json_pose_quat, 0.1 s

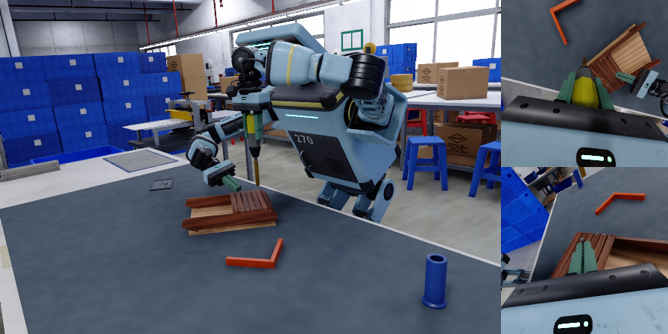R 478 -13 113, -10 92 -37, 98 3 -18, 2. L 510 153 319, 0 0 -100, 10 -100 0, 33. Base. Camera 1129 1002 513, -56 -79 -27, -80 59 -8
{"right": {"position": [0.478, -0.013, 0.113], "rotation": [0.453, -0.611, -0.559, -0.331], "gripper": 0.002}, "left": {"position": [0.510, 0.153, 0.319], "rotation": [0.002, -0.999, -0.049, 0.001], "gripper": 0.033}, "base": [0.000, 0.000, 0.000]}

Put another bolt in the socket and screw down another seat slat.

{"right": {"position": [0.493, 0.040, 0.112], "rotation": [0.485, -0.553, -0.550, -0.395], "gripper": 0.004}, "left": {"position": [0.510, 0.153, 0.320], "gripper": 0.000}}
